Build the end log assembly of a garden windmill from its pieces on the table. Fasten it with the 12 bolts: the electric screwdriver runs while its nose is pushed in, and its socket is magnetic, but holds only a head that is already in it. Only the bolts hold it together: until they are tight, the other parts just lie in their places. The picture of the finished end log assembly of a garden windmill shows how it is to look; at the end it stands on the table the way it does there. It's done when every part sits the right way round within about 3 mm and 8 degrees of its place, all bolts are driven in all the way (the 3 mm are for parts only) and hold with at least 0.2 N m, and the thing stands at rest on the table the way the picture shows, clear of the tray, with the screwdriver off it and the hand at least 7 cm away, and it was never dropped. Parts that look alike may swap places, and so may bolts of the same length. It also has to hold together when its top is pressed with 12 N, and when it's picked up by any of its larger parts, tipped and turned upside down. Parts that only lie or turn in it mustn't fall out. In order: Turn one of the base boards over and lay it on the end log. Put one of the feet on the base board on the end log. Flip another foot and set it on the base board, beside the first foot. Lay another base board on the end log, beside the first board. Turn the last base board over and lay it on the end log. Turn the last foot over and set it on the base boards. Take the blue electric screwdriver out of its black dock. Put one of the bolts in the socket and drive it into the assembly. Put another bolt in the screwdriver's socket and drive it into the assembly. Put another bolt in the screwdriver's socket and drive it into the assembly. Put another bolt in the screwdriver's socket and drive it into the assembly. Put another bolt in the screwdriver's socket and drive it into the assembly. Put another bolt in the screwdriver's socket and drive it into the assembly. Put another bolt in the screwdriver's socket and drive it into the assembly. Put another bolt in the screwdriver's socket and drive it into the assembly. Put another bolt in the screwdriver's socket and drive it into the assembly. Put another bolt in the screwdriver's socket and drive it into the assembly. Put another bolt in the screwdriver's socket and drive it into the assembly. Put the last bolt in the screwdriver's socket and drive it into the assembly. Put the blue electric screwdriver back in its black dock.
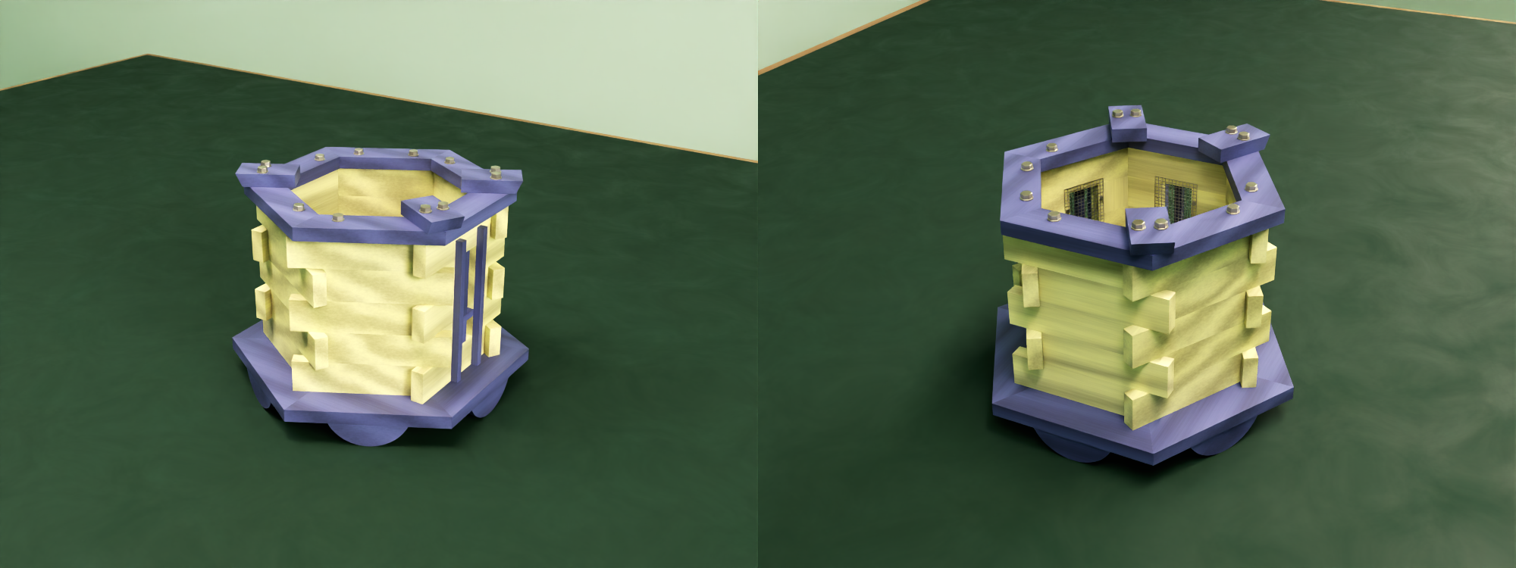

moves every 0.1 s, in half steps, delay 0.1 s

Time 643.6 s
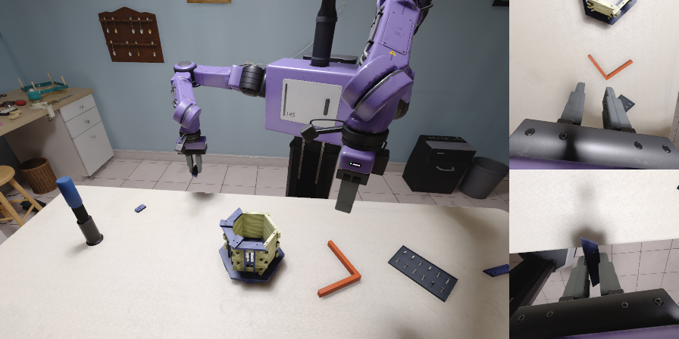C534 R446627438500600499400500500019e429558519 L545578341501600500544500590030e581498413

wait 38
R505496495 L504500499
R510490487500502500500 L513500494
R523478471500506500500 L528502486
R535468455500510500500 L544502476
R550458435500514500500 L557502472
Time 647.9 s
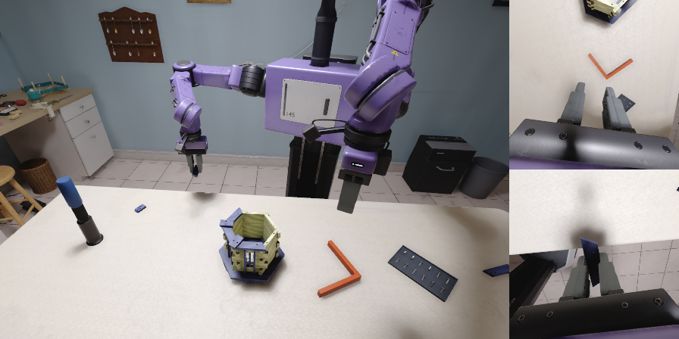C534 R447626437500600499400500501019e429557517 L547578341501600500544500590030e582498413

R560452422500516500500 L561500469
R568450415500518500500 L553498474
R570450414498518500500 L538498479
R572454412498518498500 L520498489
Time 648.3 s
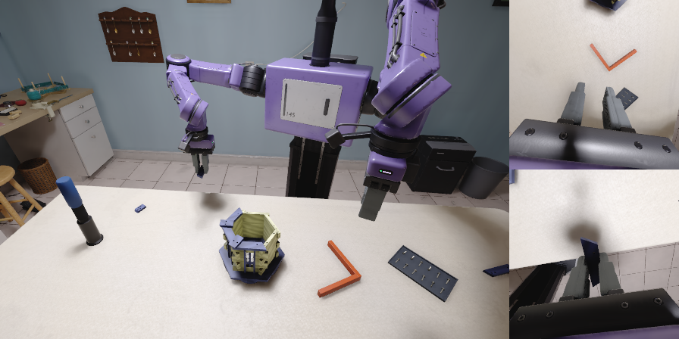C534 R456618425499600500400500509019e427548501 L556578336501600500544500590030e586497411

R575460408498520498500
R577466405498520498500
R580472403498522500500
R582476401498522500500
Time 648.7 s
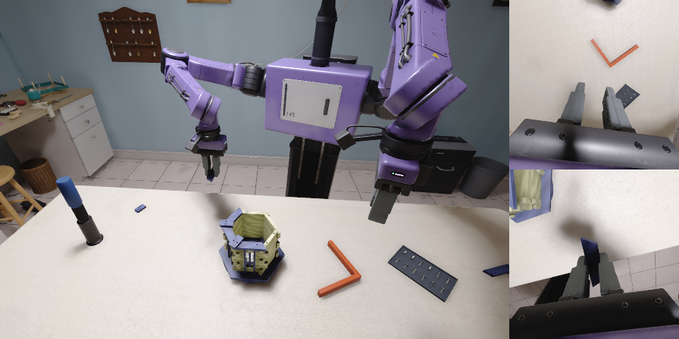C534 R469611410500600499402500520019e430541482 L558578335501600500544500590030e587498410

R583480403498522500500
R583484403498520500500
R581490405498520500500 L500500500
R581500405498520500500
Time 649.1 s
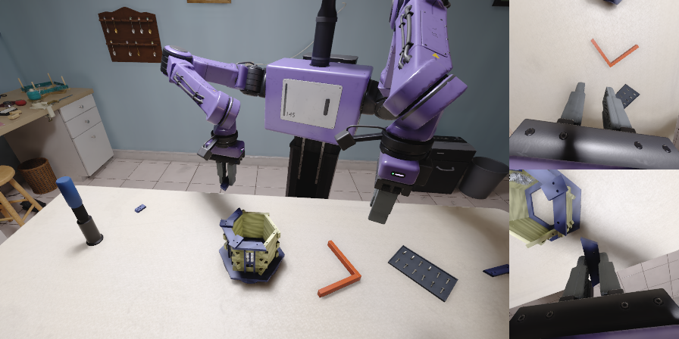C534 R482607394499600499405500532019e438537463 L558578335501600500544500590030e587498410

R580506403498522500500
R580516401498522500500
R578522401498520500500
R573528404498520500500
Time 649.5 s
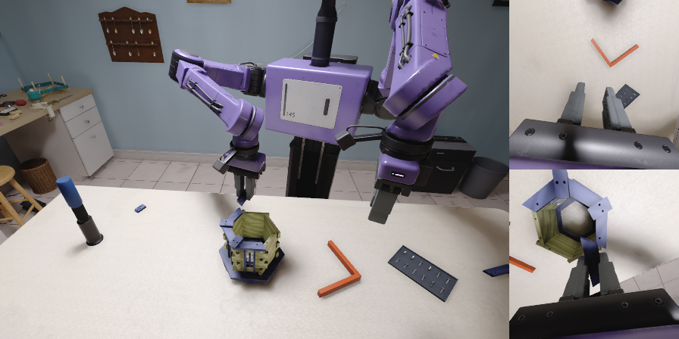C534 R496608379499600499410500543019e450538446 L558578335501600500544500590030e587498410

R566530411498518500500
R556532422498516500500
R546534436498514500500
R533536454498510500500
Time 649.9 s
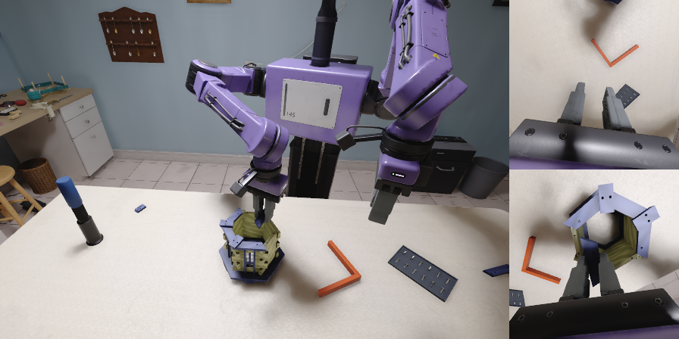C534 R508613364499600500415500552019e466544434 L558578334501600500544500590030e587498410

R521536471
R508530485
R501522492
R498512498
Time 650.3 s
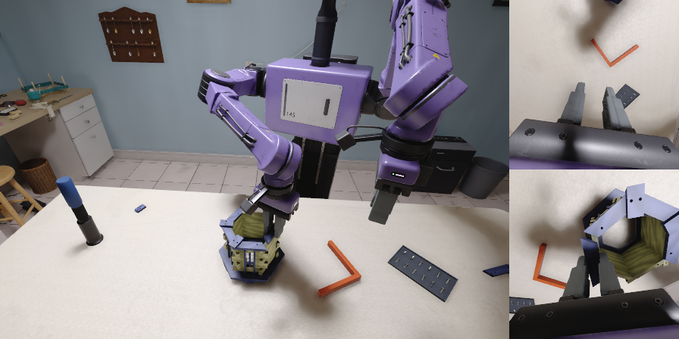C534 R513618358500600499417500556019e473549429 L558578334501600500544500590030e587498410

R498506500
hold
hold
hold
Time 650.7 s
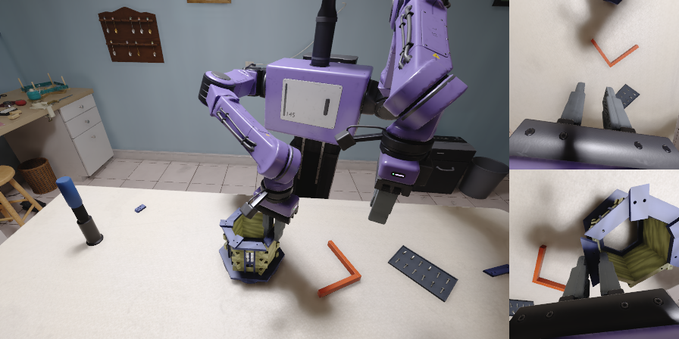C534 R513620357500600499417500556019e473550429 L558578335501600500544500590030e587498410

hold
hold
R500500500
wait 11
R500504502500502500500
R498510502
R498514502
R498516502
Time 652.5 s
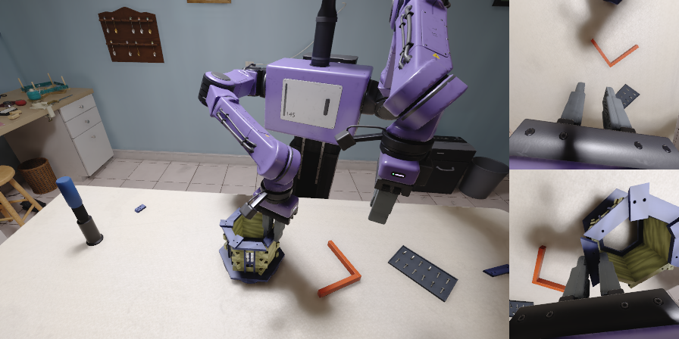C534 R512621357500600499418500557019e473550429 L558578335501600500544500590030e587498410

R498514502
R498512502
R498508502
R500506502
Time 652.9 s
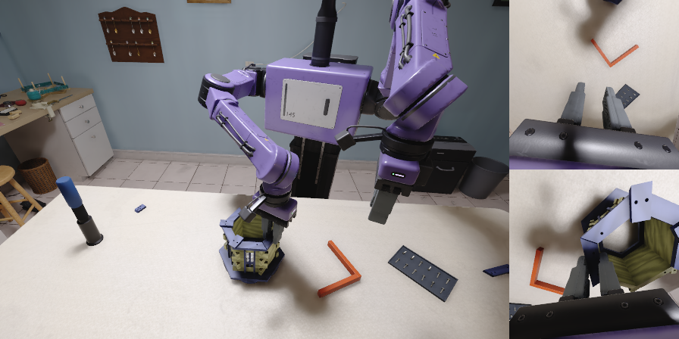C534 R512623358500600499418500557019e473551429 L558578335501600500544500590030e587498410

R500506500
hold
hold
hold
hold
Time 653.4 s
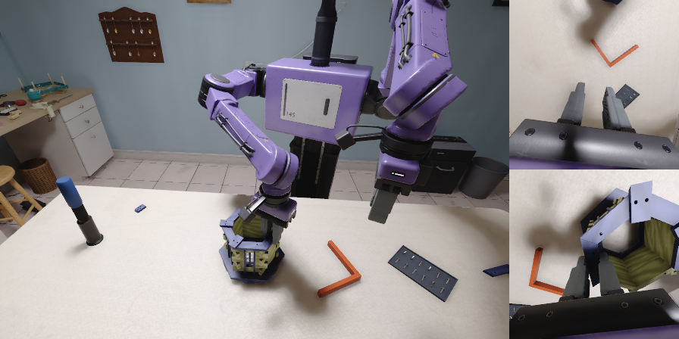C534 R512624358499600499418500557019e473551429 L558578335501600500544500590030e587498410

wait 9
R502502500500500500515
R502502500500500500510
hold
hold
hold
